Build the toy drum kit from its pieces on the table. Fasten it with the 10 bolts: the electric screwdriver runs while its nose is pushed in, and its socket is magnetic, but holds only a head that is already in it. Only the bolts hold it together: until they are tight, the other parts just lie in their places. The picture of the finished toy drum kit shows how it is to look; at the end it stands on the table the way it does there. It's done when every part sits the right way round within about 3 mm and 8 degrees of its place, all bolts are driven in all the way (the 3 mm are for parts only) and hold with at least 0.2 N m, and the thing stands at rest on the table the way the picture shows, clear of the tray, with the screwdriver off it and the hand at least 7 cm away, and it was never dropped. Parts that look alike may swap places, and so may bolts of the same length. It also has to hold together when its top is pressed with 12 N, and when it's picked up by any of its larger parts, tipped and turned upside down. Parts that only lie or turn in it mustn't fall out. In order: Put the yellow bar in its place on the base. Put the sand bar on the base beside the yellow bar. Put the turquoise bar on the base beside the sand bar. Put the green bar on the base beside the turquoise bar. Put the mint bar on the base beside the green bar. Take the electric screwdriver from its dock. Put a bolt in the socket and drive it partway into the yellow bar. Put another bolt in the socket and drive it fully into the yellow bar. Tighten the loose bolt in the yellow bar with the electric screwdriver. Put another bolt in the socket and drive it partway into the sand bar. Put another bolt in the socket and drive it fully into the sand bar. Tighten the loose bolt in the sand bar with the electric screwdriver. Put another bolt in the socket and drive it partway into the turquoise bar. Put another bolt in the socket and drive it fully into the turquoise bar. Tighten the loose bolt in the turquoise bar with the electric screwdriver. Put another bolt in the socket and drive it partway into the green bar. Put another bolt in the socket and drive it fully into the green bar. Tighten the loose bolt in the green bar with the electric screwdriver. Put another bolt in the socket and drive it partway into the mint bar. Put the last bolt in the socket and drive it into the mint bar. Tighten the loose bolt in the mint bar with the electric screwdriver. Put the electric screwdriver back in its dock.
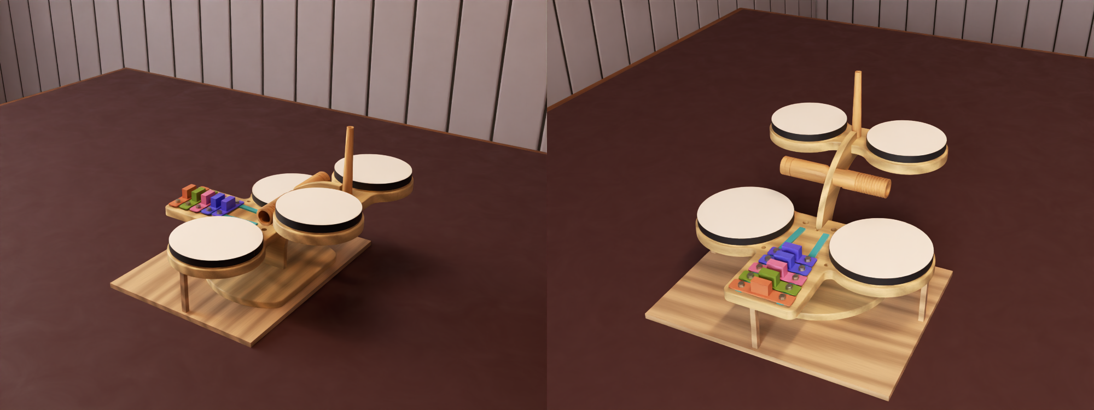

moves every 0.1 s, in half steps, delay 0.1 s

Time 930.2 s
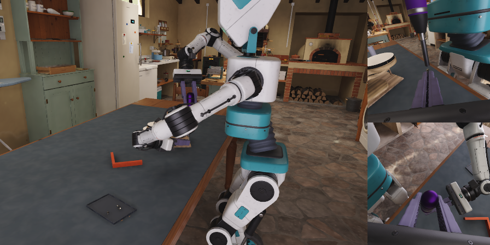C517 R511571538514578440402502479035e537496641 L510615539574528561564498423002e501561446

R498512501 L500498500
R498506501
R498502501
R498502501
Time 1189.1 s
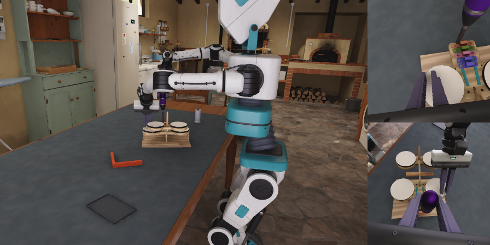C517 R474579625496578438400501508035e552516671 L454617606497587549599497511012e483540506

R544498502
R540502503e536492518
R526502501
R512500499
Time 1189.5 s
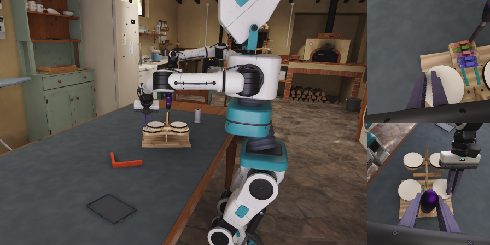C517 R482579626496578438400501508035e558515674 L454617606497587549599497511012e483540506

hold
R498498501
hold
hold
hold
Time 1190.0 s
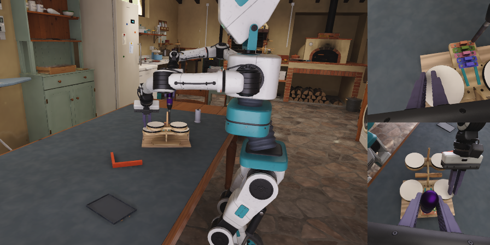C517 R482579626496578438400501508035e559515675 L454617606497587549599497511012e483540506

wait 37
R501504504
R500508507
R499512506
R500510503
R498508501
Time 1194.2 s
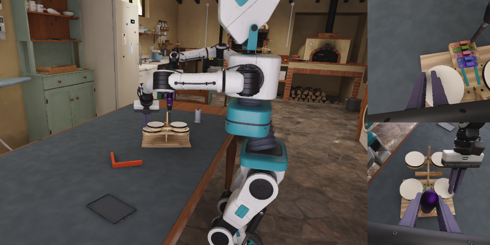C517 R482582626496578438400501508035e559516675 L454617606497587549599497511012e483540506

R498506501
R498504501
R498502501
hold
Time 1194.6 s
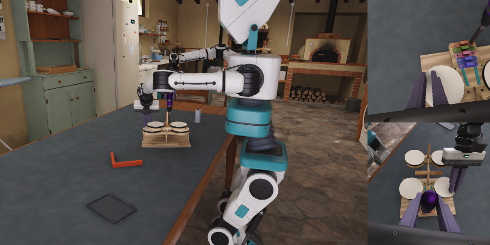C517 R482583627496578438400501508035e559516675 L454617606497587549599497511012e483540506

R499500498
R502500499
R503500500
hold
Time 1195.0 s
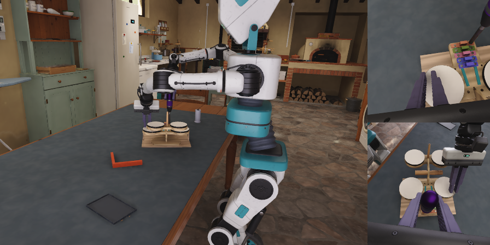C517 R482583626496579438400501508035e559516675 L454617606497587549599497511012e483540506

R498500504
R497500502
R496500498
R498502497
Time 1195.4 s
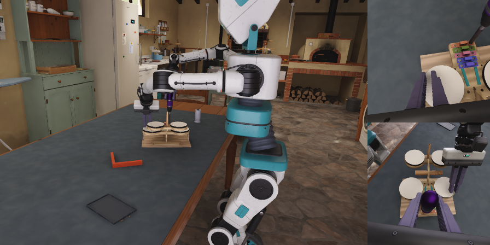C517 R482583627497578438400502508035e559516675 L454617606497587549599497511012e483540506

R502502499
hold
R502502503
R500502503
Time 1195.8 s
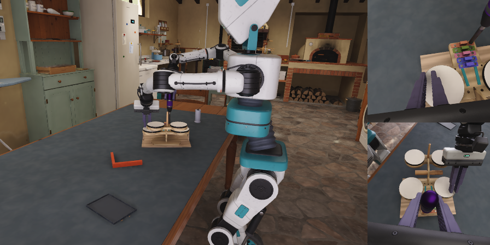C517 R483583626496578438400501508035e559516675 L454617606497587549599497511012e483540506

R498502501
R497502500
hold
hold
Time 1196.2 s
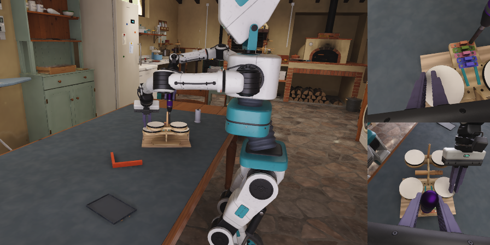C517 R482583627496578438400501508035e559517675 L454617606497587549599497511012e483540506

hold
hold
hold
hold
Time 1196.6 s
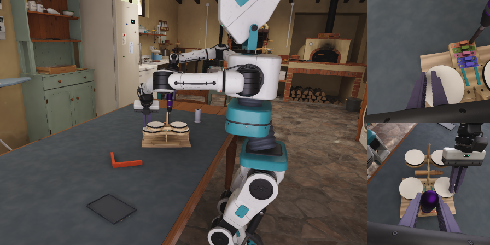C517 R482583627496578438400501508035e559517675 L454617606497587549599497511012e483540506

hold
hold
hold
hold
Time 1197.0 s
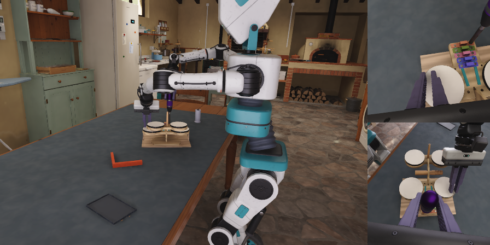C517 R482583627496578438400501508035e559517675 L454617606497587549599497511012e483540506

hold
R500506500
R500512500
R500514500
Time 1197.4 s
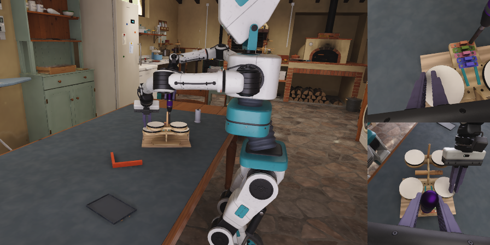C517 R482584627496578438400501508035e559517675 L454617606497587549599497511012e483540506

R500516500
hold
R500512500
hold
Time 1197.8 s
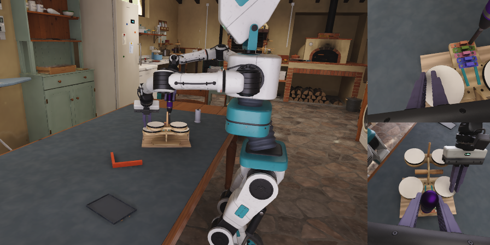C517 R482585627496578438400501508035e559517675 L454617606497587549599497511012e483540506

hold
R500510500
hold
R498510501
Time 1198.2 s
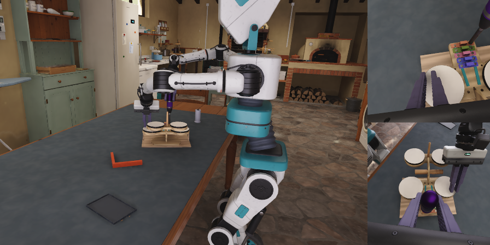C517 R482585627496578438400501508035e559517675 L454617606497587549599497511012e483540506

hold
R500510500
hold
hold
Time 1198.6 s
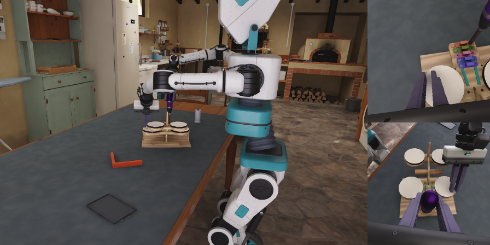C517 R482585627497578438400501507035e559517675 L454617606497587549599497511012e483540506

hold
hold
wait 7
R500504500
R500498500
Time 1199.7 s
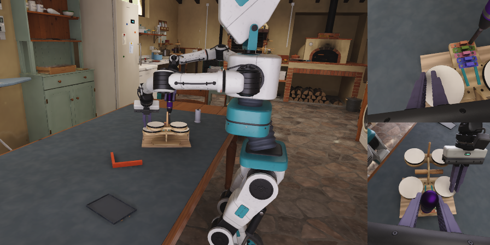C517 R482585627496578438400501508035e559517675 L454617606497587549599497511012e483540506

R500490500
R498484501
R498476501 L502510499
R500472500
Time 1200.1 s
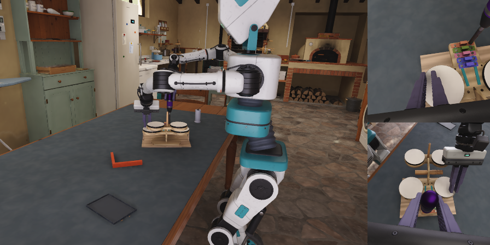C517 R482583627496578438400501508035e559516675 L454617606497587549599497511012e483540506

R499482498
hold
hold
hold
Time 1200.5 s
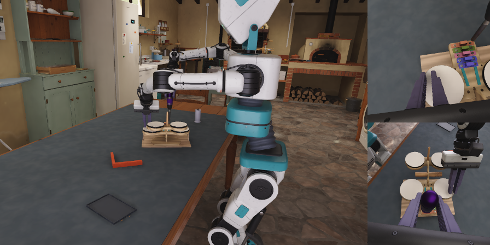C517 R482580626496578438400501508035e560515675 L454617606497587549599497511012e483540506

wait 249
R500492503 L502502499
R501482504 L502490499
R511478519500504500500 L502470489497500500500e497470490
R529480546500510500500e546494518 L501448472496500501500
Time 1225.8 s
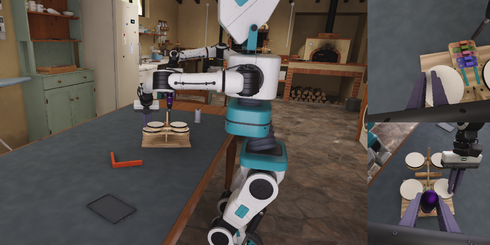C517 R483578627496578438400502508035e561515676 L454616606498587549599497511013e483537505

R542486571498514501500 L502436449492500499500
R549490583498516501500 L504430432489500498500
R553494588499516498500 L504434418486500498500
R551490589499518498500 L501438407486502498500
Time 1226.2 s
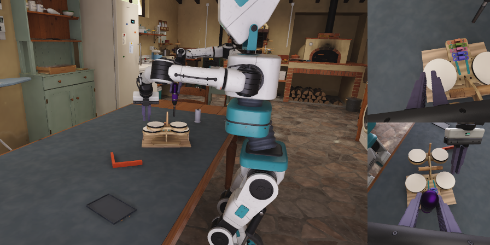C517 R490575641490578438402501517035e573516680 L454604596497590544599498511013e482528498

R552490591502518499500 L501444400485502496500
R554492590502518499500 L503454396483502497500
R553492588500516500500 L505462392483502497500e516464434
R551490589500516500500 L504472388483500497500
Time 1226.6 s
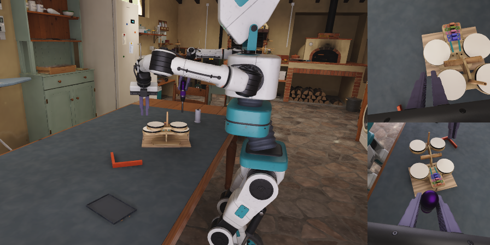C517 R504574663481578440405501532035e592522684 L455591573498594533599498511013e485518479

R551490589500518500500 L503480386483500497500
R551490592500518500500 L502490384482502496500
R552490594502518499500 L503496383482502496500e525490439
R552490591502518499500 L503502383483500497500
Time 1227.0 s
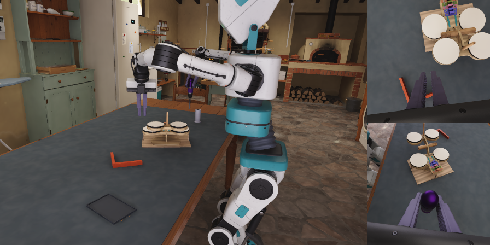C517 R515572682473578443411501545035e601527685 L455586548500598522599498511013e490515464

R550492585500516500500 L502510384483500497500
R544496577500514500500 L500520386483500497500
R530506555502510499500 L501534390483500497500e526510448
R513516525502506499500 L502544394486498498500
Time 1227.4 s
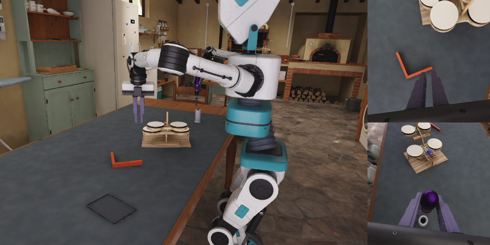C517 R525571700466578447416502555035e604529685 L455589523501599510599498511013e496516451

R502518506 L501552404486498498500
L501558414486500498500
R498500501 L501550434489500498500
L502534456
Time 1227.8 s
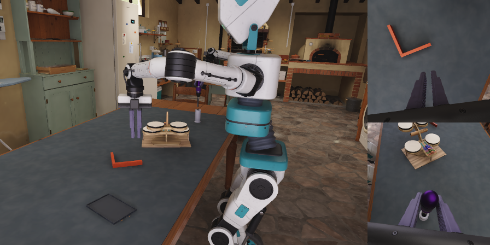C517 R526574701466578448417502556035e604529685 L456601504502600501599497512013e500521444

L502518476497498500500
hold
L499500498498500501500
L500500500
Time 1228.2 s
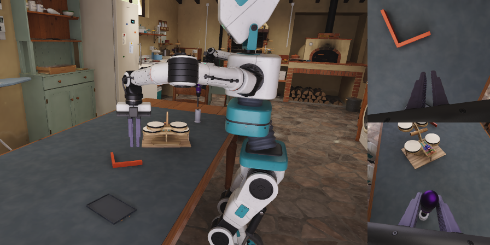C517 R526574702466578448417502556035e604529685 L456604499503600499599497513013e501522442

hold
hold
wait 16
R503502500
R504512499
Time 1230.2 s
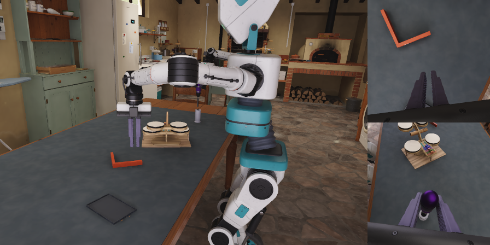C517 R526574702466578448417502556035e604529685 L456604499502600499599498513013e501522442

R506524501
R506534501
R504542499
R502548499
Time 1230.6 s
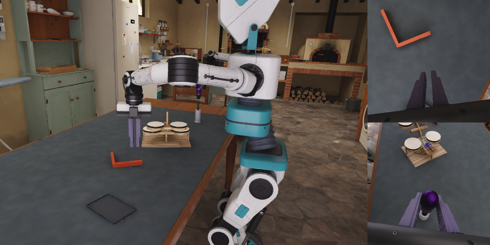C517 R527581702466578448417502556035e606531685 L456604499502600499599498513013e501522442

R500550500
R501550502
R501544502
R500532500
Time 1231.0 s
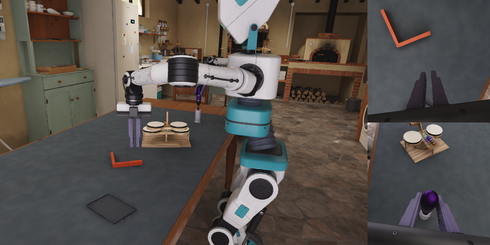C517 R527592702466578448417502556035e605532685 L456604499502600499599498513013e501522442

R500516500
R500504500
hold
hold
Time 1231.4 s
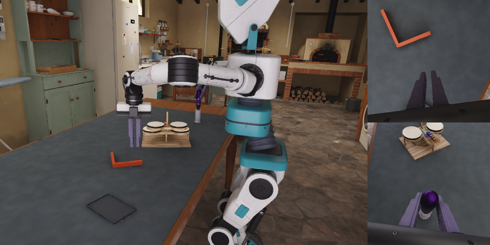C517 R527596702466578448417502556035e605533685 L456604499502600499599498513013e501522442

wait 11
R501502502
R501506502
R501510502
R500510500
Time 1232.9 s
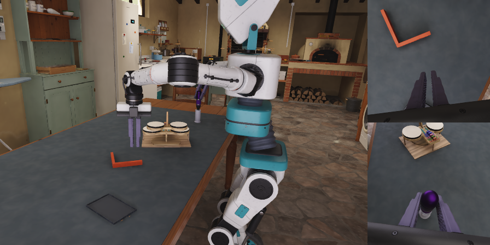C517 R527597702466578448417502556035e604533685 L456604499502600499599498513013e501522442

R500508500
R500506500
R500504500
hold
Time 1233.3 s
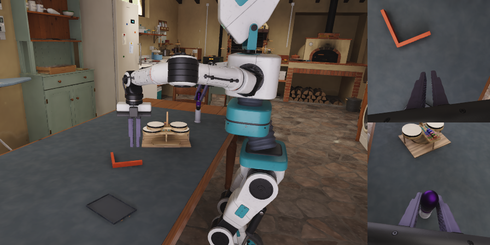C517 R527599702466578448417502556035e604533685 L456604499502600499599498513013e501522442

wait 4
R500500500
R500502500
R500504500
R502504499501498502529
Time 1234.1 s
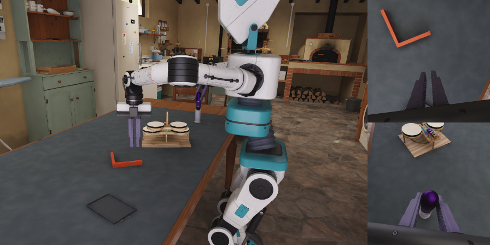C517 R527600702466578448417502556035e604533685 L456604499502600499599498513013e501522442

R502502499
R500500500500500500500
R500500500
hold
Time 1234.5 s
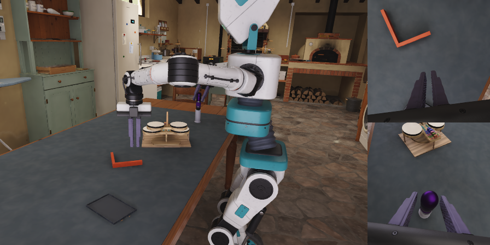C517 R527600702466578448417501556064e604533685 L456604499502600499599498513013e501522442

hold
hold
R502494503
R507486510
R514472519
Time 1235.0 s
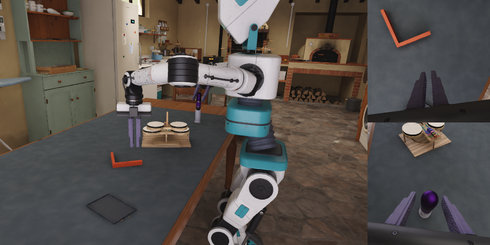C517 R528599703466578448417501556064e604533685 L456604499502600499599498513013e501522442

R519456529
R521448532
R521446532
R522448533
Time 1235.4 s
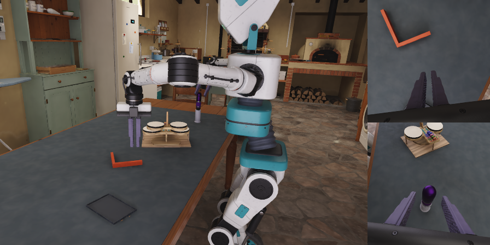C517 R532588710466578448417501556064e603531685 L456604499502600499599498513013e501522442

R522450533
R519458526
R512472516
R507486510
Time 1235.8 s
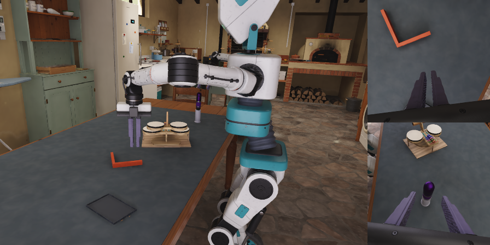C517 R537579715466578448417501556064e599529685 L456604499502600499599498513013e501522442

hold
hold
hold
hold
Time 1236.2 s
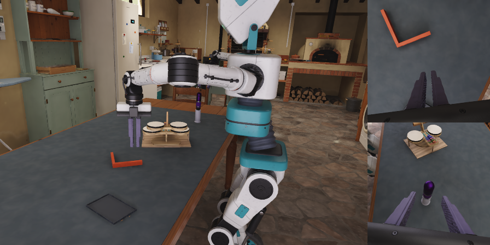C517 R537578716466578448417501556064e599528685 L456604499502600499599498513013e501522442

hold
hold
hold
hold
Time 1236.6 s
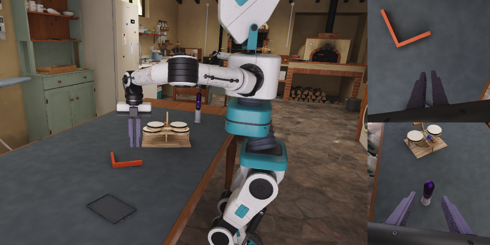C517 R537579716466578448417501556064e599528685 L456604499502600499599498513013e501522442

hold
hold
hold
hold
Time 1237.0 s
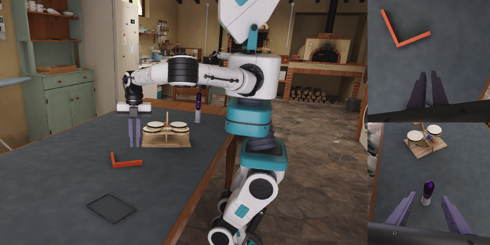C517 R537579716466578448417501556064e599528685 L456604499502600499599498513013e501522442

done
